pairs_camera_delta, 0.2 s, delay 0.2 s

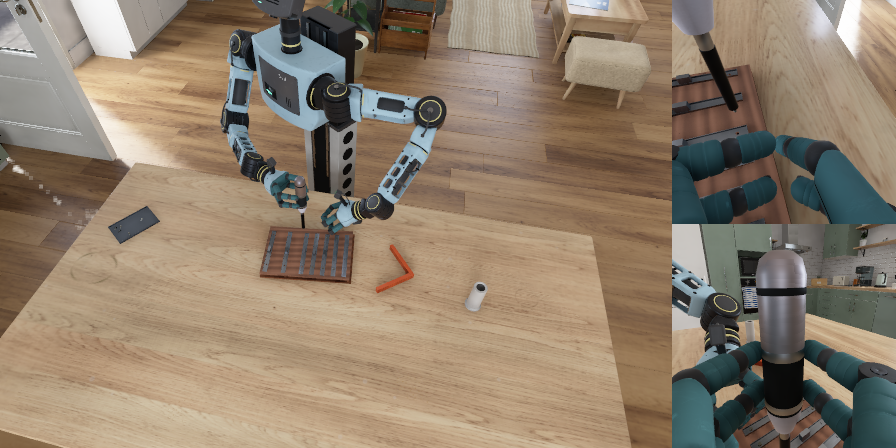R -110 -81 1314, 75 51 -42, -66 58 -48, 26, tips 18 -22 130, 19 20 130, -19 20 131, -19 -21 131. L -37 -23 1427, -76 13 64, 37 -72 59, 0, tips 1 -1 133, 19 -13 105, -19 -13 106, -19 13 106. Base. Camera 1166, -1 -64 -77

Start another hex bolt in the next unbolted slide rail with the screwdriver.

R: position x=-5 y=+2 z=-1 rotation rx=+0.1 ry=+0.1 rz=-0.2 grip=-15 thumb thumb_x=+1 thumb_y=+20 thumb_z=-8 index index_x=+1 index_y=-32 index_z=-16 middle middle_x=+1 middle_y=-33 middle_z=-17 ring ring_x=+1 ring_y=+32 ring_z=-16 | L: position x=-4 y=+1 z=-1 rotation rx=+0.1 ry=+0.2 rz=-0.1 index index_x=+0 index_y=+0 index_z=+0 middle middle_x=+0 middle_y=+0 middle_z=+0 ring ring_x=+0 ring_y=+0 ring_z=+0 | base forward=-2 left=+2 turn_left=+0.0
